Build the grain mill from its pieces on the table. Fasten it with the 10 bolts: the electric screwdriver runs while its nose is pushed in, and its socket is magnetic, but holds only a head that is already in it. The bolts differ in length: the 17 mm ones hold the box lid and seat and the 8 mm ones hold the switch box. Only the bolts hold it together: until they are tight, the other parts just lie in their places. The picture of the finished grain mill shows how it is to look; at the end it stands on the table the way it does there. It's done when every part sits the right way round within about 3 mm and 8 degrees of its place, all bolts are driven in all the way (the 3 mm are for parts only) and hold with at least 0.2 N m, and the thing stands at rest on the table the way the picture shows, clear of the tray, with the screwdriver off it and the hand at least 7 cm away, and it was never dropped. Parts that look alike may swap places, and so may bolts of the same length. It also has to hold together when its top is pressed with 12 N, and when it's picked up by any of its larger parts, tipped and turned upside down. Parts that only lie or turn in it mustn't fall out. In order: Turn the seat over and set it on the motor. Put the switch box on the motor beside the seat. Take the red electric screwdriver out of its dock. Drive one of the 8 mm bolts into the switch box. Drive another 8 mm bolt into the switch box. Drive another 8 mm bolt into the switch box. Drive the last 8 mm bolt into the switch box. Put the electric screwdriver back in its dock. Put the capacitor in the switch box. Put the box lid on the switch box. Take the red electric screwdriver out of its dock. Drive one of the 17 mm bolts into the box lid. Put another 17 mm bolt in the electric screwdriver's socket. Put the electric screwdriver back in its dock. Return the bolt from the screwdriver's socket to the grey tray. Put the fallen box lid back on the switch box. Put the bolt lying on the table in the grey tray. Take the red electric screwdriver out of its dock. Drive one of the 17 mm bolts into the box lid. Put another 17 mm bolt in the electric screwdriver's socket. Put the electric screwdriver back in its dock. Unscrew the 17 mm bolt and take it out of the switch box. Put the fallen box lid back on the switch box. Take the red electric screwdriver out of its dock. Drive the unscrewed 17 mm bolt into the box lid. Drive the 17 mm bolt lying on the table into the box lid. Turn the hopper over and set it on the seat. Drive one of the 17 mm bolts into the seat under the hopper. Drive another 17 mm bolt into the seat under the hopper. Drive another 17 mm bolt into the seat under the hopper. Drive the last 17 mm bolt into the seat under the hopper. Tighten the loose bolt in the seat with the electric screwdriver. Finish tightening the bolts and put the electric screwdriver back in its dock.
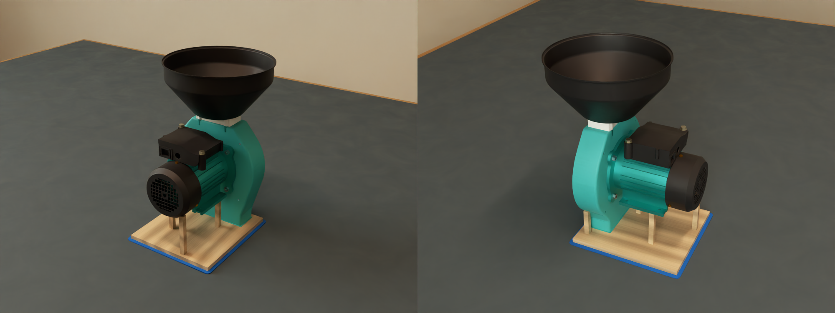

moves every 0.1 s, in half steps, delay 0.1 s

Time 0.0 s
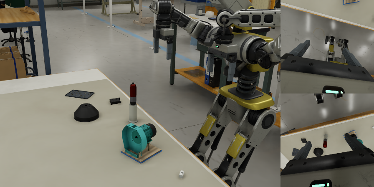C522 R526598603500600500543500410110e525550675 L578599538500600500457500590110e646542513

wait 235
R500500502 L498500500 B500500496
R499500508500502500500 L492500503500502500500 B500500487
R496500519500506500500 L483500510500506500500 B500500476
R493500527500508500500 L476500515500508500500 B500500465
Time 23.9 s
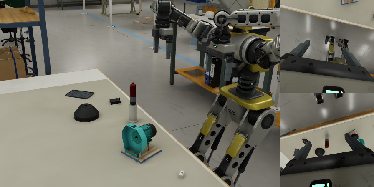C522 R526598607500600500539500408110e526551678 L574599539500600500461500592110e643541513

R494500531500508500500 L474500517500508500500 B500500455
R496500533500508500500 L474500519500508500500 B500500445
R498500532500508500500 L476500519500510500500 B500500438
R499500528500508500500 L480498518500508500500 B500500432
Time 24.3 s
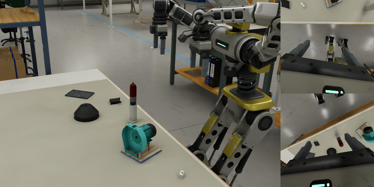C522 R524598633500600500515500401110e539552703 L554599555500600500485500599110e614538516

R503500522500506500500 L486500516500506500500 B500500428
R504500516500506500500 L489500513500506502500 B500500425
R503500512 L493500511 B500500424
B500500425
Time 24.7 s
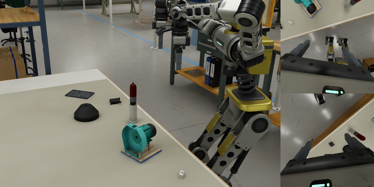C522 R528598656500600500491499400110e555552720 L539599573500600500509500600110e593536522

B500500428
R498498496 L502500496 B500500432
R495500491500498500500 L503500490500498500500 B500500438
R494500485500496500500 L504500485500496500500 B500500446
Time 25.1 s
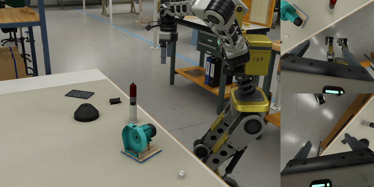C522 R537598678499600500468499405110e582552735 L529599595500600500532500595110e566536534

R490500481500494500500 L508500481500494500500 B500500455
R487500479500492500500 L509500475500492500500 B500500464
R485500476500492500500e481490478 L507500471500492500500 B500500475
R483500474500492500500 L506500469500492500500 B500500486
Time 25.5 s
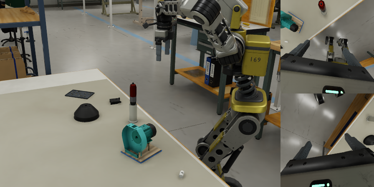C522 R541598684499600500462499408110e591551736 L527599601500600500538500593110e558538536

R483500472500490500500 L508500469500490500500 B503500496
R485500474500492500500 L509500471500492500500 B513500501
R486500482500494500500 L506502479500494500500 B529500501
R489502493 L499502492 B543500500
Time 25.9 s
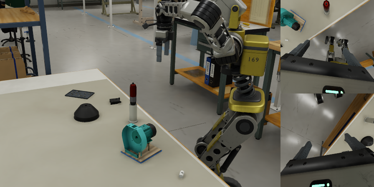C522 R533597680499600500467500406110e581551734 L523599597499600500533500595110e555541533

R492504499 L496502498 B552500500
B555500500
B553500500
B546500500
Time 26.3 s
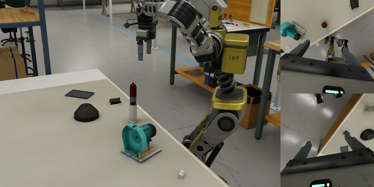C522 R509598688500600500467499405110e558551741 L500599605500600500532500595110e533541540

B535500500
B520500500
B506500501
R504498496500498500500 L505498495500498500500 B499500507
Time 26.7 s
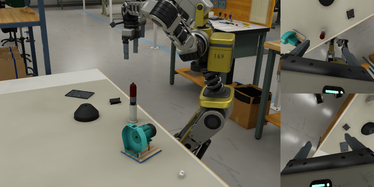C522 R499598691500600499467499405110e548551744 L490599608500600500532500595110e523541544

R499498490500496500500 L507498489500496500500 B498500516
R490500483502494500500 L506502481500494500500 B499500525
R485502478502494500500 L507502475500494500500 B500500533
R489500475500492500500 L509500475500494500500 B501500541
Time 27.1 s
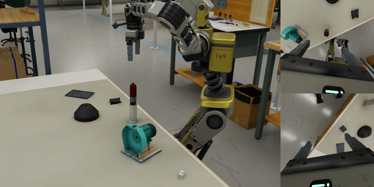C522 R496598683500600500476500403110e543551740 L494599600500600500524500597110e529543539

R491500477500492500500 L512500478500492500500 B501500549
R491500477500494500500 L512500478500492500500 B501500556
R493500477500494500500 L512500478500494500500 B500500562
R495500478500494500500 L512500482500494500500 B500500567
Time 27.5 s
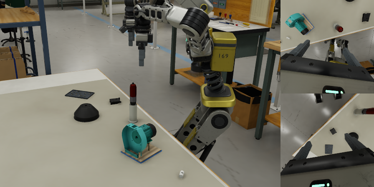C522 R488598660500600500501500400110e520551724 L507599578500600500499500600110e555548524

R496500482498494502500 L512500486500494500500 B500500572
R498500484498496502500 L511498489500496500500 B500500575
R501500488500496500500 L509498491500496500500e505516491 B500500577
R501500490 L509500493 B500500579
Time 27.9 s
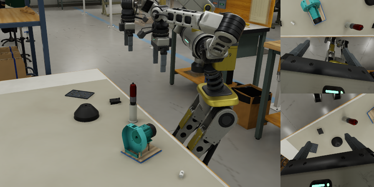C522 R486598633500600500527500404110e502551703 L526599559499600500472500596110e585551518

R499500494500498500500 B500500580
L502500500 B500500578
B500500576
R500500504e504492504 L498500502 B500500574
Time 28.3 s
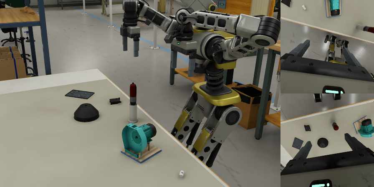C522 R491598608500600500551500414110e490551680 L548599547499600500450500586110e615552521

R499500506500502500500 L494500503 B500500570
R497500508500504500500 L490500503500502498500 B500500565
R493500513500504500500 L486500504500504498500 B500500559
R492500515500504500500 L484500504500506500500 B500500552
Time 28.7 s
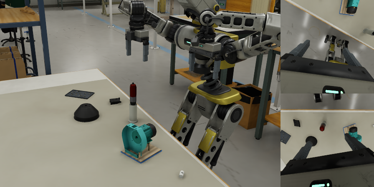C522 R499598590500600500565500424110e483550661 L566599541500600500434500575110e637550529

R492500517500506500500 L483500506500506500500 B500500545
R490500519500506500500 L478500505500506500500 B500500538
R486500520500506500500 L476498503500506500500 B500500530
R486500520500508500500 L476498503500506500500 B500500521
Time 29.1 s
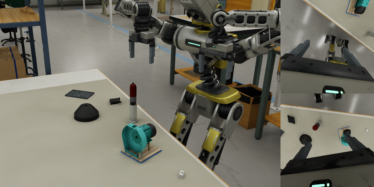C522 R503598584500600500571500429110e481550653 L573599540500600500429500571110e644547535

R484500522500508500500 L474500505500508500500 B500500511
R485500524500508500500 L472500505498508500500 B502500504
R486500522500506500500 L474500505500506500500 B511500500
R489500513500504500500 L482500502500504500500 B521500499
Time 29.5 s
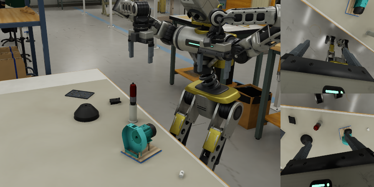C522 R500598586500600500568500427110e476551654 L569599540500600500431500573110e640542536

R493502505 L488502497500502500500 B522500500
R496502502500502500500 L494502499500502500500
hold
hold
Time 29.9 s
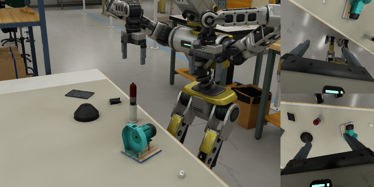C522 R494598583500600500567500426110e472551651 L563599535500600500433500574110e635541533

hold
hold
hold
hold
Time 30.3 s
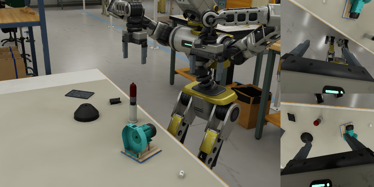C522 R495598583500600500567500426110e472551652 L563599536500600500433500574110e635541533

hold
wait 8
R500498500 L500498500
Le500508504
Le501516506
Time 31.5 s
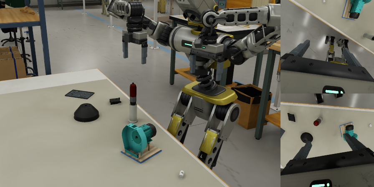C522 R495598583500600500567500426110e472551652 L563599536500600500432500574110e635542533

Re506518499 Le501522506
Re508520499 Le499524508
Re510522499 Le499526510
Re510522499 Le499526510
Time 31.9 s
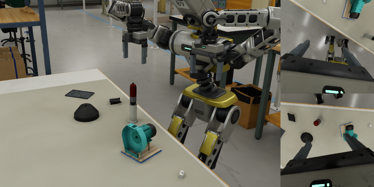C522 R495598583500600500567500426110e474556652 L563599536500600500433500574110e635547535

Re510522497 Le497526508
Re510522497 L500500500e497524508
R500500500e508520497 Le497522506
hold
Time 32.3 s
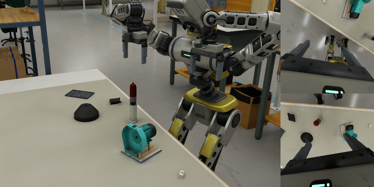C522 R495598583500600500567500426110e476561651 L563599536500600500433501574110e635553537

R500502500e504510500 L500502500e498512504
hold
hold
hold
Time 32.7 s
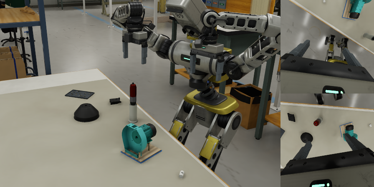C522 R495598583500600500567500426110e476562651 L563599536500600500432500574110e634554537

hold
hold
hold
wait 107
L502498496500498502500
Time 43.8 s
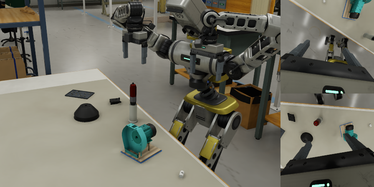C522 R495598583500600500567500426110e476562651 L563599536500600500432500574110e634554537

L502496486498496504500
L505494473497492506500
L510492463495486509500e523508505
L516488450493482513500
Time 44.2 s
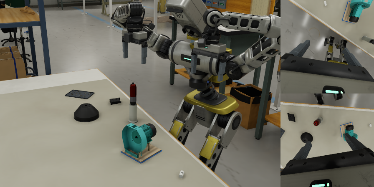C522 R495598583500600500567500426110e476562651 L564598530495600497428499569110e638556537

L521486439494478517500e537516506
L528486428492474519500
L535486421492472519500e543528505
L542492412492470519500e545532507
